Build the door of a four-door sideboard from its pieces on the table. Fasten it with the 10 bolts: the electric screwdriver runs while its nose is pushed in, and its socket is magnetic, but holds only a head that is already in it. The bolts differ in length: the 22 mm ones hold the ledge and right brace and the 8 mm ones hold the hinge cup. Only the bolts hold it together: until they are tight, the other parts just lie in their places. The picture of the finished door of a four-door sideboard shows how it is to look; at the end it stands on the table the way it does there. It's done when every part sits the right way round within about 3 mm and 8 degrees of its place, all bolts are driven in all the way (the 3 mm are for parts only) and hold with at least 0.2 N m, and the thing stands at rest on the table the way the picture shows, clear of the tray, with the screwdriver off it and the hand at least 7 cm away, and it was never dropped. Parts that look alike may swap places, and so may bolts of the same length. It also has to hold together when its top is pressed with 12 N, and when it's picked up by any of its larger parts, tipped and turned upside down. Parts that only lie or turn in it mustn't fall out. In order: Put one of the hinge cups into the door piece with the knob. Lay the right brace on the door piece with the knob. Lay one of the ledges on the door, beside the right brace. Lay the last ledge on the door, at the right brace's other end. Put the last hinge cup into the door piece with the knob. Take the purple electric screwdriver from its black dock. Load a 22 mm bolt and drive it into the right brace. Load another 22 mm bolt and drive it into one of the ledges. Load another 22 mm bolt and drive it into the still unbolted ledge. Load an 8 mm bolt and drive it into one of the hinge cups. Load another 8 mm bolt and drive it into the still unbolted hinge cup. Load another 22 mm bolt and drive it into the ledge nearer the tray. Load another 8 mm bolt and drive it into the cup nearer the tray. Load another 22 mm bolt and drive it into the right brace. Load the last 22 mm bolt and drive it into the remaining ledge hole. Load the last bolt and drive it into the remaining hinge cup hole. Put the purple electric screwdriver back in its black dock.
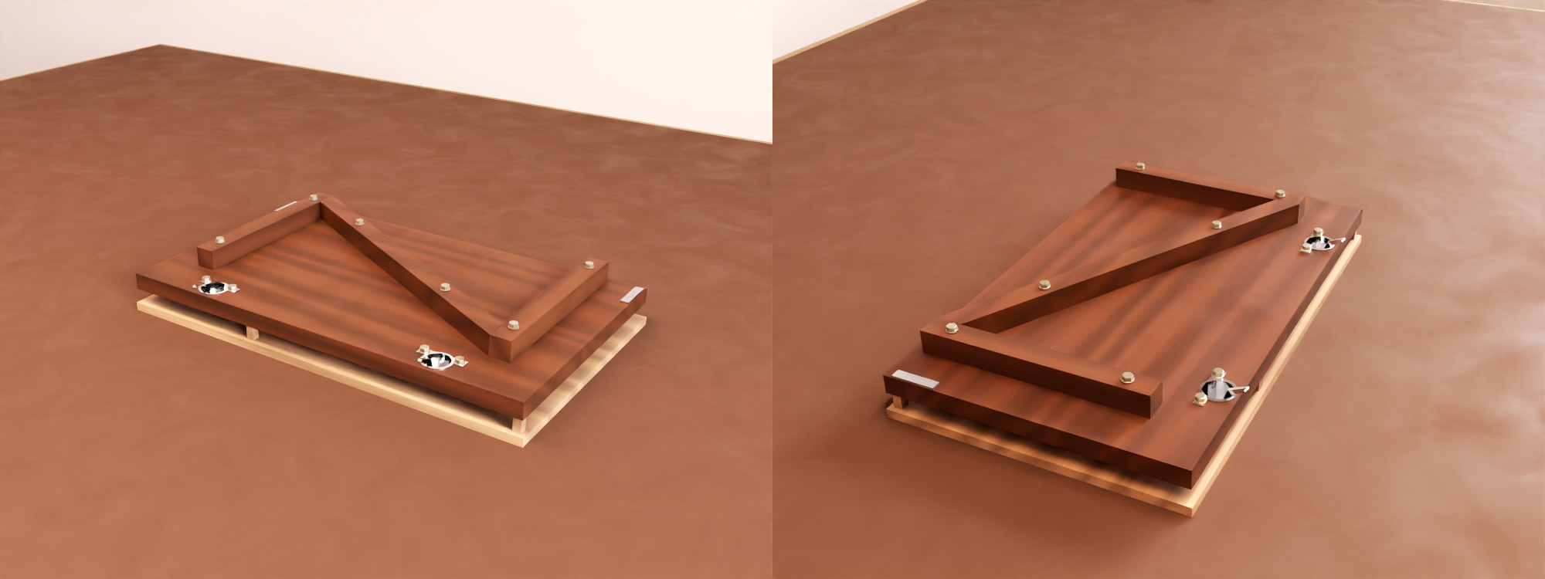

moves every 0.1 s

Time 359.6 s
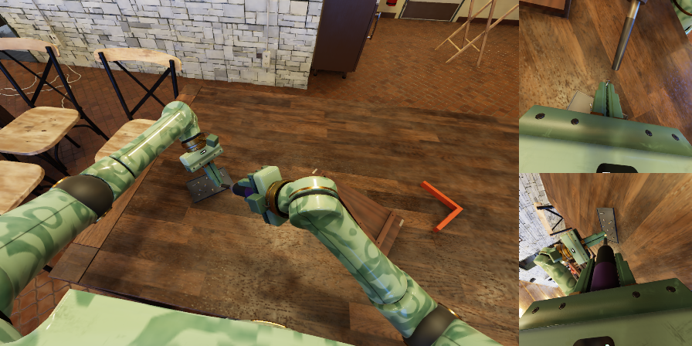C553 R486612319446565553535575444033e566612249 L463644341540582460428501430002e415588296

hold
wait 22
L501497497
L501495495
L502493493
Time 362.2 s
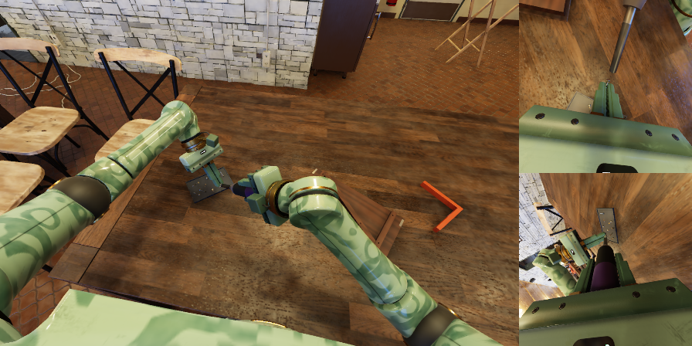C553 R486612320446565553535575444033e566612249 L464642339540583460428501430002e413589296

L503492492
L503493494
L502494496
L502496498
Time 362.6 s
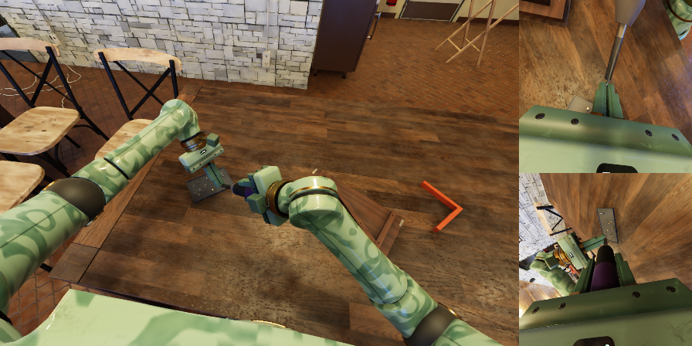C553 R486612320446565553535575444033e566612249 L465640337540582460428501430002e411589295

L502497499
L502498499502497498500e497507493
L502498498505493494500
L501499498508491491500
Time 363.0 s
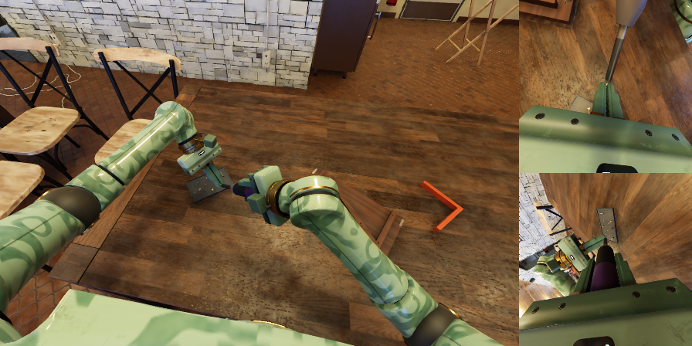C553 R487612319445565552535575443033e566612249 L465639337546582467433508426002e409591292

L501499499509489490500
L501499499510488489500
L501499499510489489500
L501498499
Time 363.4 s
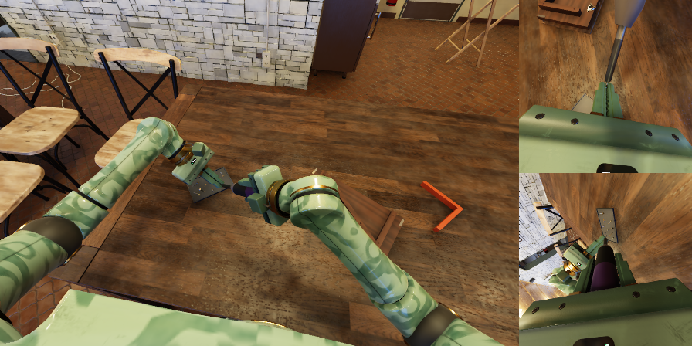C553 R487612319446566552535575443033e566612249 L466639337562578487448527419002e402597280

L501498499500500499500
L502498499498502501500
L502498498
hold
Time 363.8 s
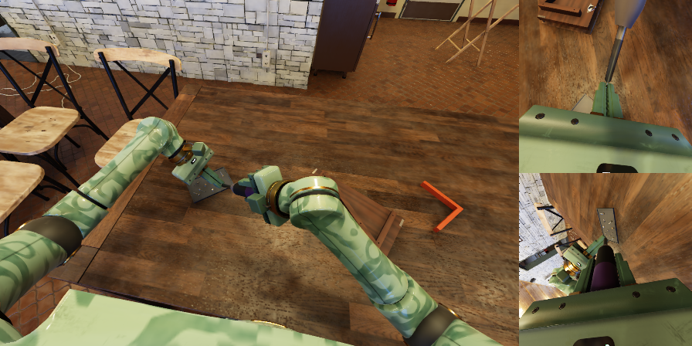C553 R487611319446565553535575444033e566612249 L466639337560578485447526419002e402597280

L501498498
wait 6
L501499499
L500501500
L499501501
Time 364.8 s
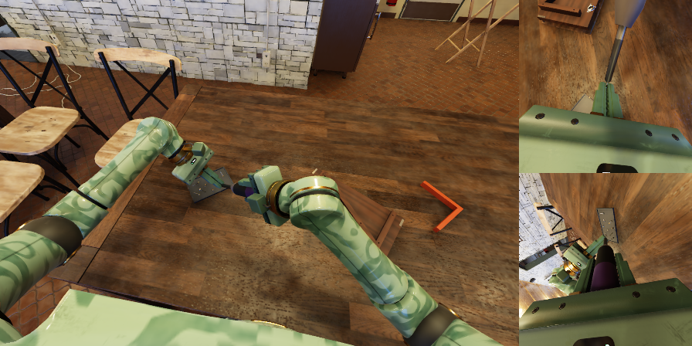C553 R487612319446565553535575443033e566612249 L466639337561578485447526419002e402597280

L499500500500499499500
L500500499502497498500
L501499498505494495500
L501499498508491493500
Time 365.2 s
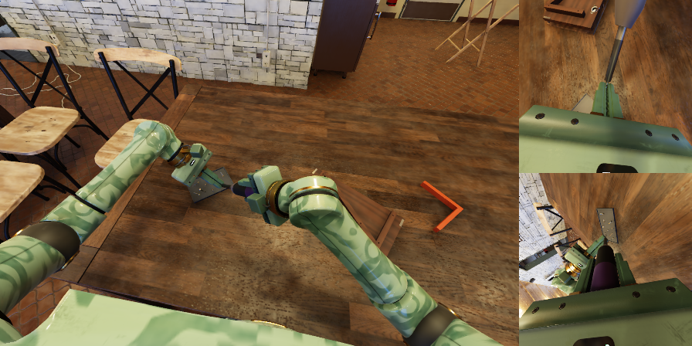C553 R486612319446565553535575443033e566612249 L466639337564576491452531418002e401599276

L500499499509489491500
L501499500510489490500
L501500500510489490500
L500499499507491492500e505513473
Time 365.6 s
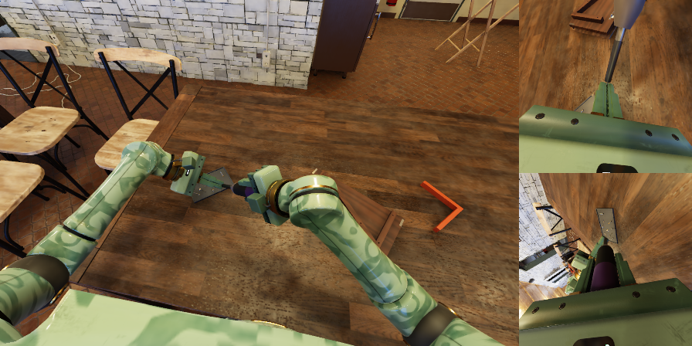C553 R487612319446566552535574443033e566612249 L467639338574566512471548417001e399605263

L500499499502497498500
L501499499499502502500
L502499498
L502498498499501500500
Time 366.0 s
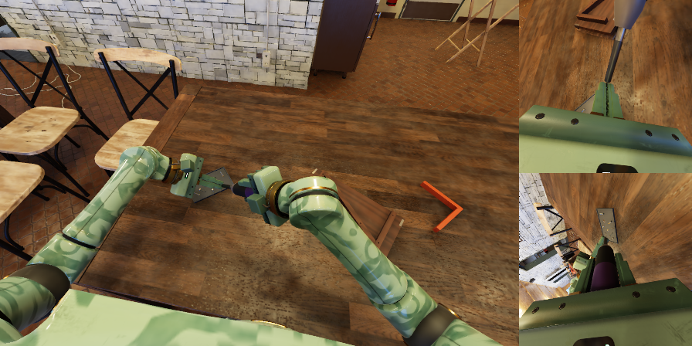C553 R486612319446565553535575443033e566612249 L467639338574566515473549417002e400606261

hold
hold
hold
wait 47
L502499498500500499518
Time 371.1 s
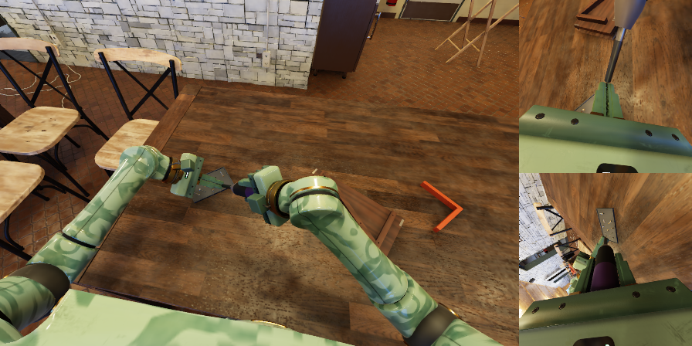C553 R487612319446565553535575443033e566612249 L467639338574566514473549417002e400606262

hold
hold
hold
R501497499 L498499499
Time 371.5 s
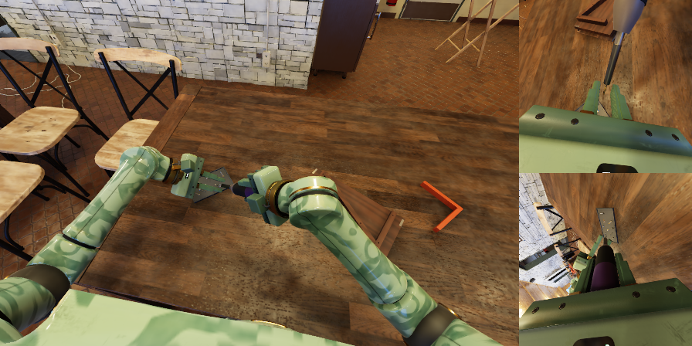C553 R486612319446565553535575444033e566612249 L467639337575565514473549417020e400606261

R503495498 L496496499
R508492498499500499500 L493496500499500502490
R515488500497500497500 L490498502499500507500
R522483504495500495500 L490506507498501513500
